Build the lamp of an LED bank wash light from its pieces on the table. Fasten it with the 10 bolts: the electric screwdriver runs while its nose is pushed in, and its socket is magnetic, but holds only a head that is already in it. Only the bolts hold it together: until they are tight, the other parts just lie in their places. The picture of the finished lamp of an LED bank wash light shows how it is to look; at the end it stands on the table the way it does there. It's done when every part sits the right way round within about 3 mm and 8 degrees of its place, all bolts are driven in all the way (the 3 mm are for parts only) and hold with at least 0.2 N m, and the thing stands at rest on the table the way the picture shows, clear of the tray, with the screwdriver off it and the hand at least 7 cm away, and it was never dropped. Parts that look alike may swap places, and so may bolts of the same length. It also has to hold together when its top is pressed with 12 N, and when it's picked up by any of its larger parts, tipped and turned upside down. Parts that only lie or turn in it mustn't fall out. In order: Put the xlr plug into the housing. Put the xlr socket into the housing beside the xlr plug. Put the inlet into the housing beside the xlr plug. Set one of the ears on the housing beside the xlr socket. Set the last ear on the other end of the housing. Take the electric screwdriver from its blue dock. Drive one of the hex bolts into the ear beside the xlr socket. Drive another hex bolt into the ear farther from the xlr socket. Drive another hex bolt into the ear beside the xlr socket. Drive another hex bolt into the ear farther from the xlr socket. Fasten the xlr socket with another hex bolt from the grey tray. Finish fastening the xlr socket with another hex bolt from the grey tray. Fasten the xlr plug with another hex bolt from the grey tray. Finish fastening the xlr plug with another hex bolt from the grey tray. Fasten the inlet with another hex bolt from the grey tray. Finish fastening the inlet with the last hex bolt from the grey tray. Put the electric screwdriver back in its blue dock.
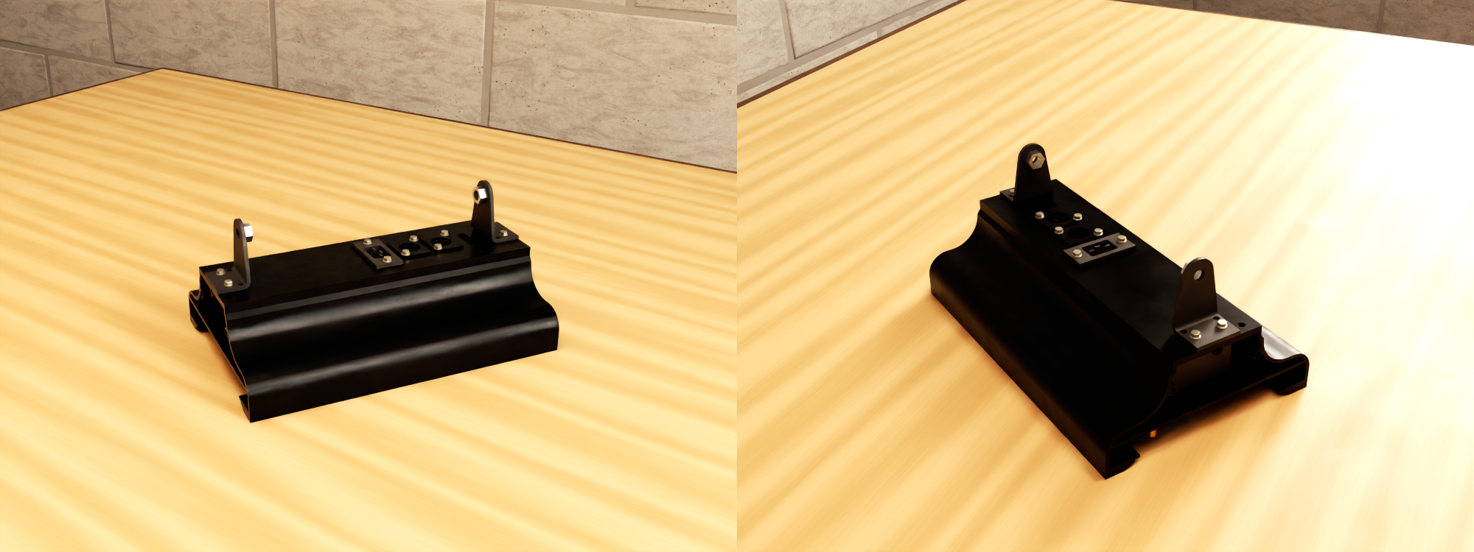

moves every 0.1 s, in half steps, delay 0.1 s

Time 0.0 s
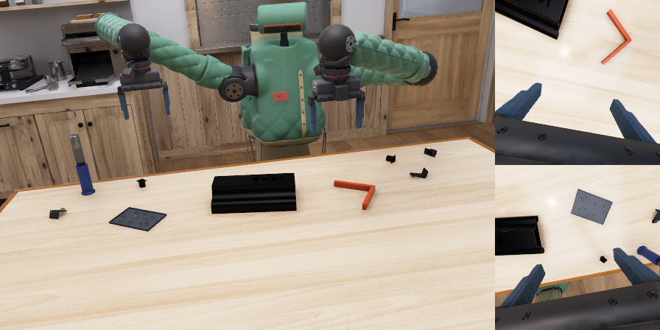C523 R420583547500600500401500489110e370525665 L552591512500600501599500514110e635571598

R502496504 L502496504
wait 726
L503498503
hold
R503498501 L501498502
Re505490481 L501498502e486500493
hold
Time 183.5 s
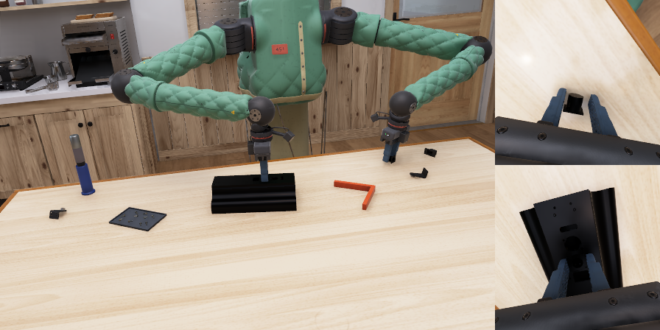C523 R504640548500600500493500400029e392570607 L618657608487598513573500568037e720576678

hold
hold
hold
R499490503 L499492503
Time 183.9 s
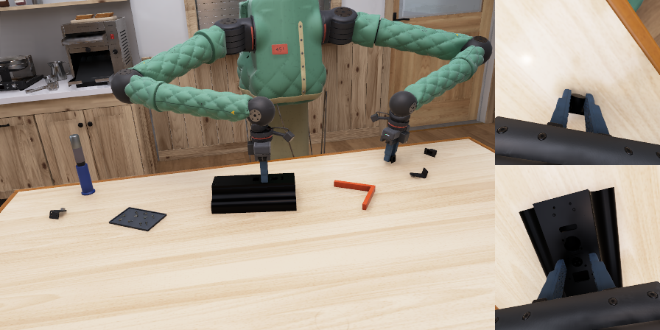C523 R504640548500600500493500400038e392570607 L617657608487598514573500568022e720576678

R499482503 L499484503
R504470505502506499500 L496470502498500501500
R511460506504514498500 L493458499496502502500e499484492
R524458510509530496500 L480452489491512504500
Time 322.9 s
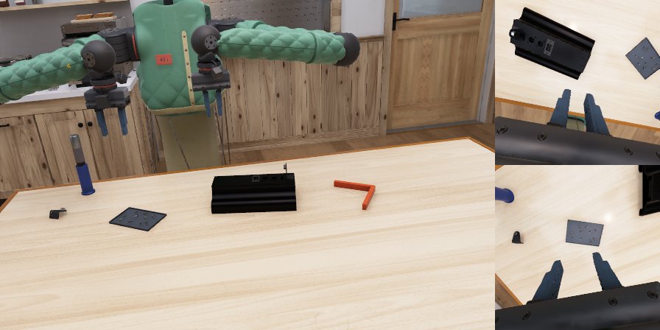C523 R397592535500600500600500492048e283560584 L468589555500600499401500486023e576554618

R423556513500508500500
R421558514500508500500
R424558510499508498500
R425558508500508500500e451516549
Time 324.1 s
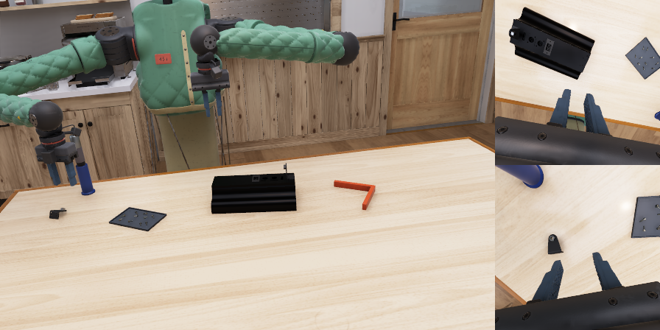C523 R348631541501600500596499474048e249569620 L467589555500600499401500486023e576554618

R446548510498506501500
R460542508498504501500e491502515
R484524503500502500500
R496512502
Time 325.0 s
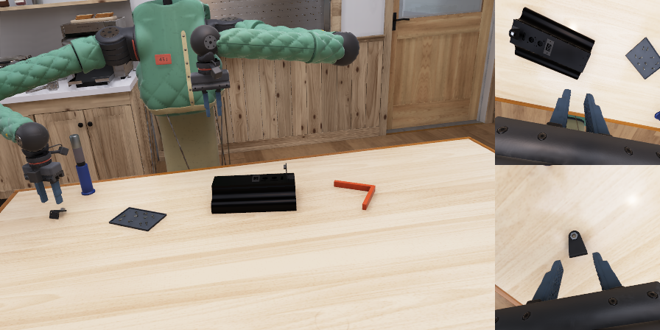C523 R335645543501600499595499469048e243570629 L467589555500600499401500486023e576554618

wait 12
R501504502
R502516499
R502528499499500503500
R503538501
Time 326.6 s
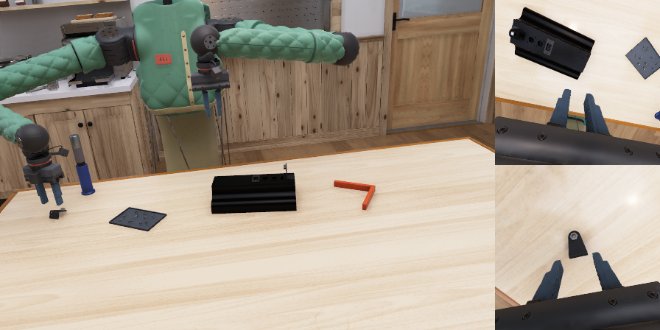C523 R335647542501600499595499469048e243570628 L468589555500600499401500486023e576554618

R503534501
R501524502
R501512502
hold
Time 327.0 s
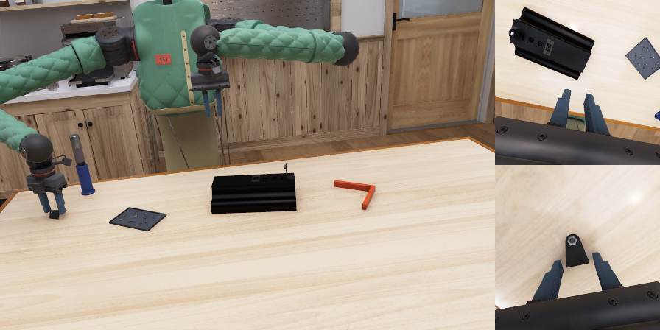C523 R335655542500600499595500469048e244573627 L468589555500600499401500486023e576554618

hold
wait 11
R503496501500500500460
R503496501500500500460
R501496502500500500460
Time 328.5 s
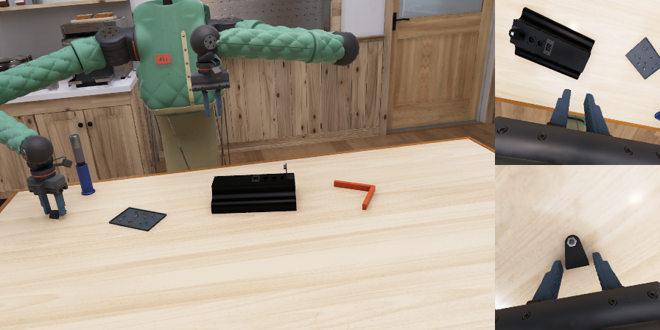C523 R335656542500600499595500469048e245574627 L468589555500600499401500486023e576554618

R501496502500500500460
R501496502500500500490 L502498504500500500505
R501492502500500500490 L499498503499506503500
R503484501500500500490 L493500503495516504500
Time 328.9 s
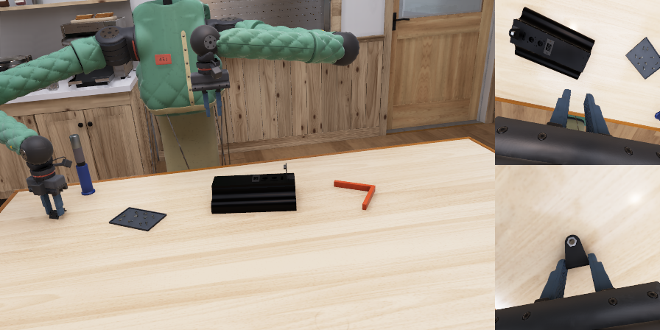C523 R335655542500600499595500469034e245574627 L467589555500600499401500486023e576554618

R505468502 L484504504491530508500
R508456503502502499500 L477506503488542512500
R524452505506506493500 L471508504484552513500
R547454508512510486500 L468508502482556514500
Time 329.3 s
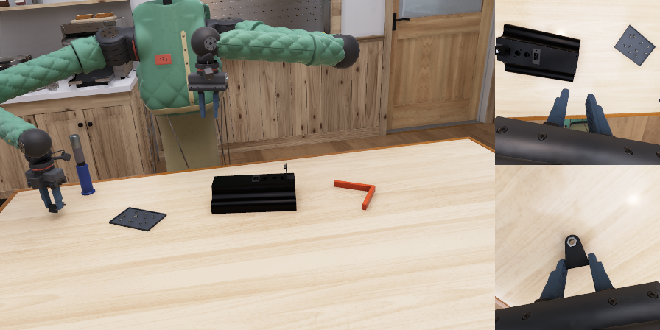C523 R336649542501600500595499468034e244572627 L463591555492599493401493513028e577556619

R569456510516514482500 L468508502478556514500
R585460512521518478500e531512456 L468508502477556512500
R591464514522520475500 L471508504475554508500
R593462515524520475500 L469508504473556507500
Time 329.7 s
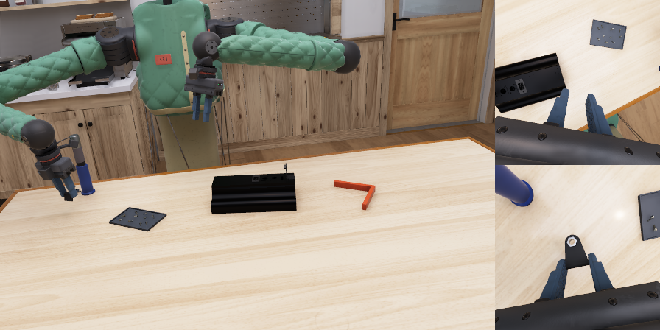C523 R352640544516598512589491456034e248573622 L455593556478596484416490554028e578561621

R593460515525520476500 L467506505471554508500e505520511
R592458513526518478500 L467504505468552507500
R595454514527518478500 L468506507467552505500
R593458515528518479500 L470508506467552503500
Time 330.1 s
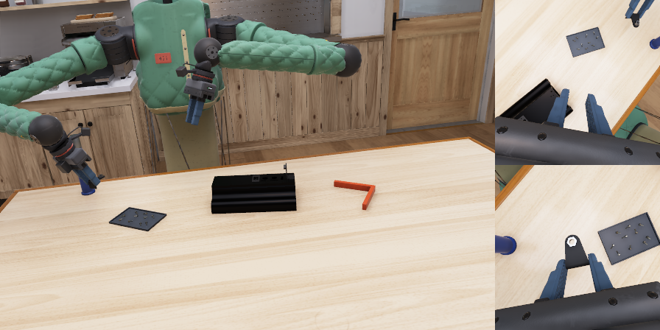C523 R372631547536590527580486441034e255576614 L447594557465590474446504584028e580565624

R591458514528516479500 L471506504464550502500
R589460515528516479500e544528460 L471506504461548501500
R588458513529516481500 L469504504461546499500e502518506
R587456511532514482500 L469504504460546497500
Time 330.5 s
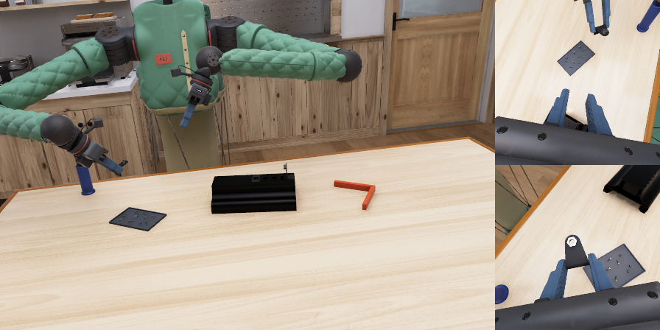C523 R392623549552576539569489429034e263582607 L440596558453581466480528594028e581570627

R590456512532514482500 L468502502457546496500
R585462512530512483500e553534467 L467506505455544495500
R567466509524510485500 L469504504455540495500
R546474507518506490500 L470506506454538493500
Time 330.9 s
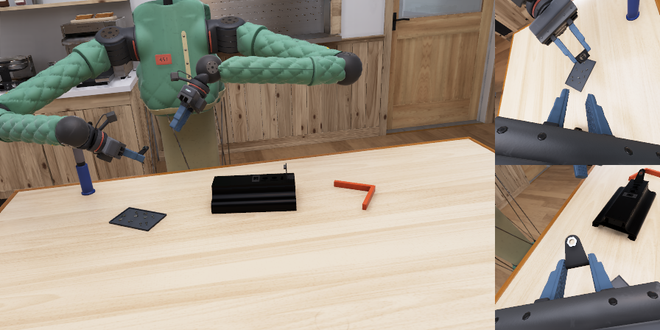C523 R411614551565558549562498421034e272587600 L433598559443570458513558580028e581573628

R523486503508504494500 L470506506453536492500
R508494503 L468502507451536492500e498512501
L469504504456530493500
L472506501465522493500
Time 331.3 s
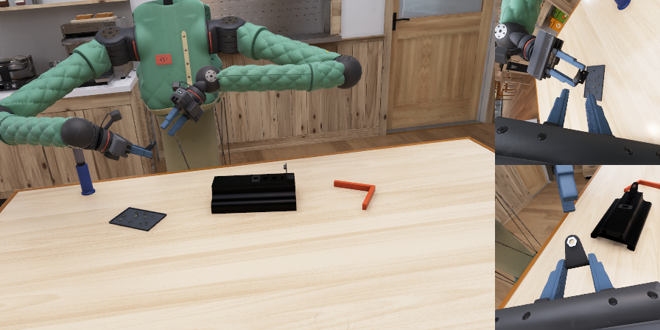C523 R415612551568553551559501420034e275590598 L426600560434558452535580548028e581576629

L478508499479514496500
L487506495491506499500
L494502496
R501496502
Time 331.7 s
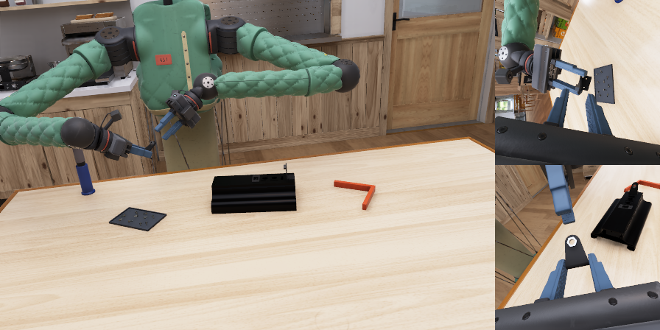C523 R415612551568553551559501420034e275590598 L422602559431553450541585533028e580579628

L501496502500500500500
hold
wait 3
L500498504
hold
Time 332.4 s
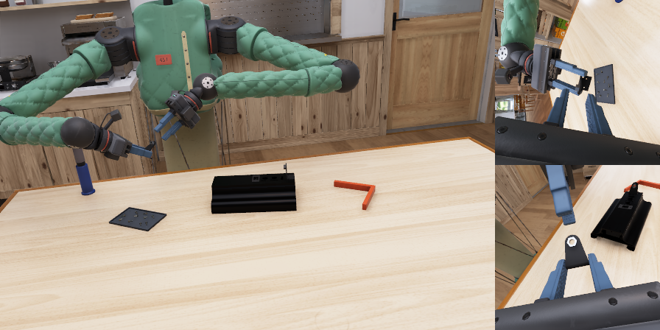C523 R415611551568553551559501420034e275590598 L422602558431553450541585534028e579579628

hold
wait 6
L500498500
L491504495
L483510490
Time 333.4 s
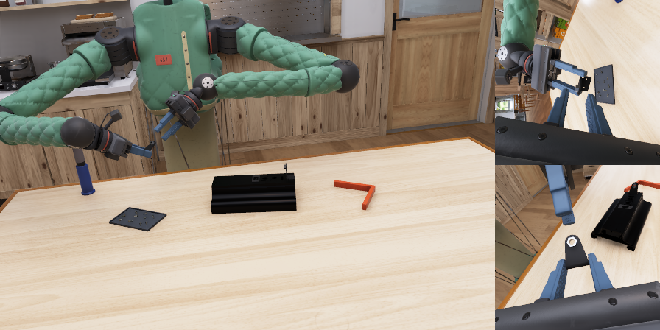C523 R415611551568553551559501420034e275590598 L422602558431553450541585534028e579579628

L476518484
L473522481
L476518484
L483512490
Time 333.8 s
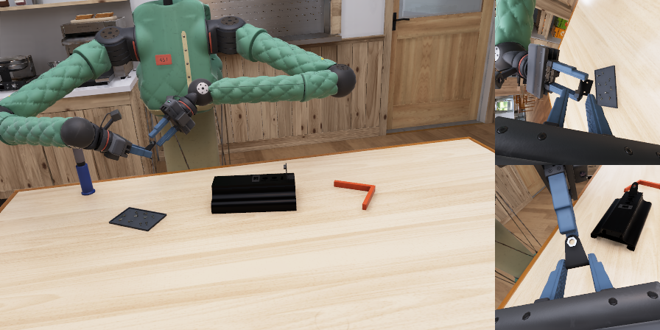C523 R415612551568553551559501420034e275590598 L417606555431553450541585534028e574583624

L492504497
hold
hold
hold
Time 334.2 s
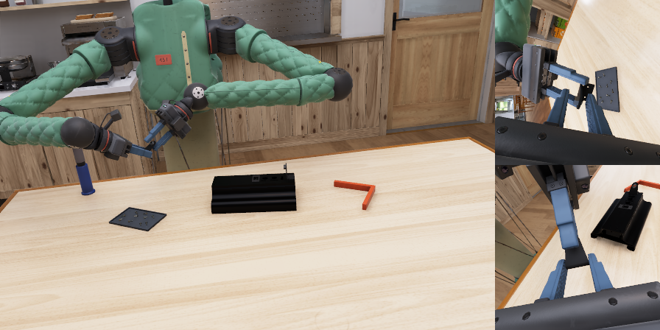C523 R415611551568553551559501420034e275590598 L414608553431553450541585534028e572585622

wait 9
L501498502500500500472
hold
hold
L502496504
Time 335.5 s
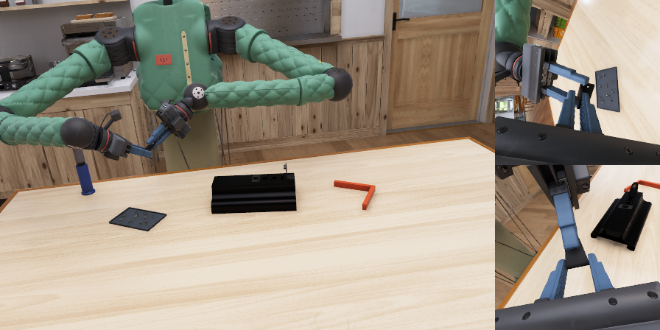C523 R415612551568553551559501420034e275590598 L414608553431553450541585534009e572585622

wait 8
R501498502500500500520
hold
hold
hold
hold
